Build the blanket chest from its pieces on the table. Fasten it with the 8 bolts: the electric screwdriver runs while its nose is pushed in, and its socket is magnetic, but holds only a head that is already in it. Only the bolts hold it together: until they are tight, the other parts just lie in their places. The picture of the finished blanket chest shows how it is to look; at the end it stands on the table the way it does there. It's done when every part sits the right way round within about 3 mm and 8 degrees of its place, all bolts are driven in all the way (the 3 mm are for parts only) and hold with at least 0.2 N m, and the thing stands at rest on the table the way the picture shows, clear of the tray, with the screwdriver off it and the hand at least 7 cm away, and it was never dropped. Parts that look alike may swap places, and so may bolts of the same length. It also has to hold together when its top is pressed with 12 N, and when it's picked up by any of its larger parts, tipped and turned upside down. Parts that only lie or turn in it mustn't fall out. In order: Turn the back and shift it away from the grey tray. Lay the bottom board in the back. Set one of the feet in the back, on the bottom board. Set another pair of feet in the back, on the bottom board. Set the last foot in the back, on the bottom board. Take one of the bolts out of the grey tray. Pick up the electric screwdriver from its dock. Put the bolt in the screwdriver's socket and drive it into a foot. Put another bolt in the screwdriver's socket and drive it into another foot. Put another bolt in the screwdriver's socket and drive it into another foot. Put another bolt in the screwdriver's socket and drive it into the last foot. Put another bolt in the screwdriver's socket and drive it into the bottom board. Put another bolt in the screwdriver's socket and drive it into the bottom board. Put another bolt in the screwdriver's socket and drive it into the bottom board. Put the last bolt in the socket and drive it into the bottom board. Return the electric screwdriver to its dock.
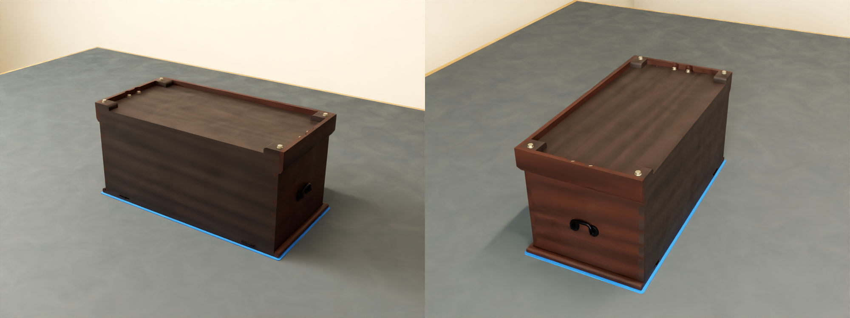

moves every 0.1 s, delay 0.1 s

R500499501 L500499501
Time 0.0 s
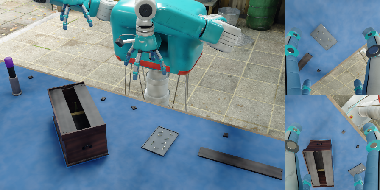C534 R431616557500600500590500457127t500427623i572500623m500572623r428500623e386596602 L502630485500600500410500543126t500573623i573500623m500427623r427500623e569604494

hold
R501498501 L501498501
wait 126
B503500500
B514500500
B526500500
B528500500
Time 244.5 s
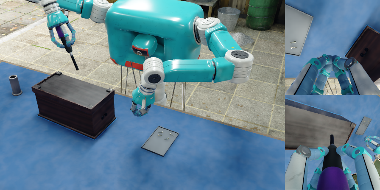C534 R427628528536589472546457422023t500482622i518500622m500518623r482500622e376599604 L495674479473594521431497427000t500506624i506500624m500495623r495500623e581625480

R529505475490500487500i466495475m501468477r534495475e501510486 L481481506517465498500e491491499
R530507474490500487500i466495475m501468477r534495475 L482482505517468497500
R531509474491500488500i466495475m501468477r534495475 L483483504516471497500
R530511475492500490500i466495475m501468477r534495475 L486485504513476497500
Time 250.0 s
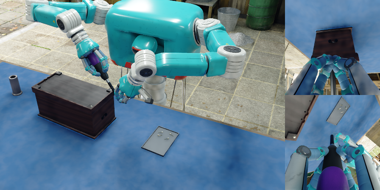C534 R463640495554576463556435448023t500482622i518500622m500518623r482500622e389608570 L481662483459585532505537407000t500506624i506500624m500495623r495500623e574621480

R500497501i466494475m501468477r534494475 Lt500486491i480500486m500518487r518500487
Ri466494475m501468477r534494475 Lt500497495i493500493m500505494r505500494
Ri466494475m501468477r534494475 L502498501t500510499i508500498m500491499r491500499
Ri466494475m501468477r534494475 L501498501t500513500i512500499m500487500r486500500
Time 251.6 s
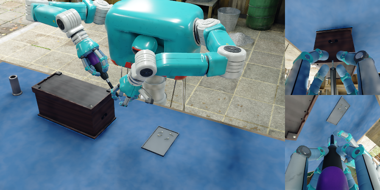C534 R463640495554576463556435448023t500482622i518500622m500518622r482500622e389608571 L481662482459585532505537407024t500519623i518500623m500482623r481500623e574621480

Ri466494475m501469478r533494475
Ri466494475m501469478r533494475
Ri466494475m501469478r533494475
Ri466494475m501469478r533494475
Ri466494475m501469478r533494475
Ri466494475m501469478r533494475
Ri466494475m501469478r533494475
Ri466494475m501469478r533494475
Ri466494475m501469478r533494475
Ri466494475m501469478r533494475
Ri466494475m501469478r533494475
R500496502i466494475m501469478r533494475 L502498500
R498495503501500500500i466494475m501469478r533494475 L504498499
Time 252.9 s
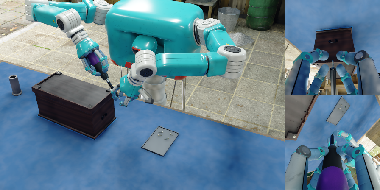C534 R463640495554576463556435448023t500482622i518500622m500518622r482500622e389608570 L481662482459585532505537407024t500519623i518500623m500482623r481500623e574621480

R495491505i466494475m501469478r533494475 L508499497498502500500
R490488506501501501500i466494475m501469478r533494475 L514501495497505501500
R483484509502502502500i466494475m501469478r533494475e495489511 L519504493494511502500
R477480511504502503500i466494475m501469478r533494475 L524508492490517502500
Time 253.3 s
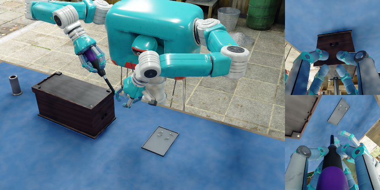C534 R459636497553577464556437446023t500482622i518500622m500518622r482500622e388607572 L486663480460586531499534406024t500519623i518500623m500482623r481500623e577621480

R470480514506504504500i466494475m501469478r533494475 L525512494486523502500
R463483515508505505500i466494475m501469478r533494475 L526515497483529503500
R460484515509506506500i466494475m501469478r533494475 L525517499483533503500
R460485514510507506500i466494475m501469478r533494475e497486515 L524517500483534502500
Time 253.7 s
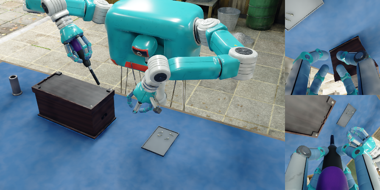C534 R444629503546583469556446437023t500482622i518500622m500518622r482500622e385602579 L497669477467591526462512408024t500519623i518500623m500482623r481500623e584623481

R460487514510508507500i466494475m501469478r533494475 L523517500484535501500
R461489513510508508500i466494475m501469478r533494475 L522518501485536500500
R461492512510508508500i466494475m501469478r533494475 L520518502486536500500
R462494512509508508500i466494475m501469478r533494475 L520518502487536499500
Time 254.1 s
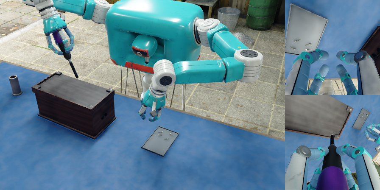C534 R426625509533592478552463424023t500482622i518500622m500518622r482500622e383597585 L507678477477596518420492441024t500519623i518500623m500482623r481500623e590625481

R462496512509509509500i466494475m501469478r533494475 L520518503488536498500
R461499512509509509500i466494475m501469478r533494475e500492506 L520518504488537498500
R462501512508509509500i466494475m501469478r533494475 L519518504490537497500
R463503512508509510500i466494475m501469478r533494475 L518518503491537496500
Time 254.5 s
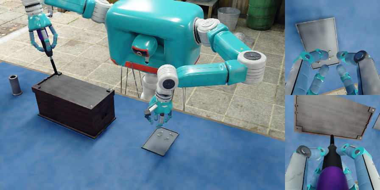C534 R409625514519597487545480413023t500482622i518500622m500518623r482500622e383594588 L516686478488599510401488494024t500519623i518500623m500482623r481500623e593628482

R465508511508508509500i466494475m501469478r533494475 L518518503492535496500
R469512509506507508500i466494475m501469478r533494475 L516516503493533496500
R475513507505506507500i466494475m501469478r533494475 L513512503495526496500
R482513506503505505500i466494475m501469478r533494475 L509508503497519497500
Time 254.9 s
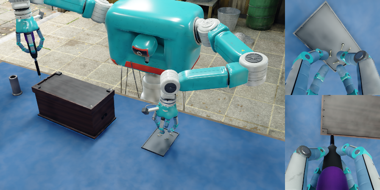C534 R394630518505600496536495407023t500482622i518500622m500518623r482500622e382594590 L523694479497600502411496545024t500519623i518500623m500482623r481500623e596629483

R491511503502503503500i466494475m501469478r533494475 L506504502499511498500
R496507502i466494475m501469478r533494475 L503501501499505499500
R499503501i466494475m501469478r533494475
Ri466494475m501469478r533494475
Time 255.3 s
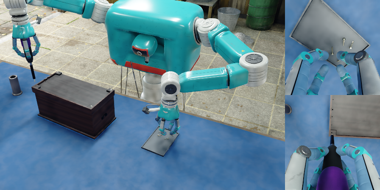C534 R389635519501600499532499405023t500482622i518500622m500518623r482500622e381597590 L525697479500600500418500558024t500519623i518500623m500482623r481500623e597630483

Ri466494475m501469478r533494475 L500498501
Ri466494475m501469478r533494475
Ri466494475m501469478r533494475
Ri466494475m501469478r533494475
Ri466494475m501469478r533494475
Ri466494475m501469478r533494475
R501498501i466494475m501469478r533494475
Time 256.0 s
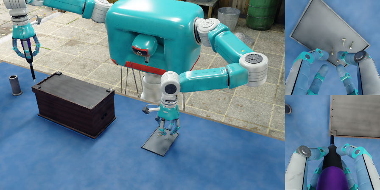C534 R389635519501600499533499405023t500482622i518500622m500518623r482500622e381597590 L525696479500600500418500557024t500519623i518500623m500482623r481500623e597630483

Ri466494475m501469478r533494475
Ri466494474m501469478r533494475
Ri466494474m501469478r533494475
Ri466494475m501469478r533494475
Ri466494475m501469478r533494475
Ri466494475m501469478r533494475
Ri466494475m501469478r533494475
Ri466494475m501469478r533494475
Ri466494475m501469478r533494475
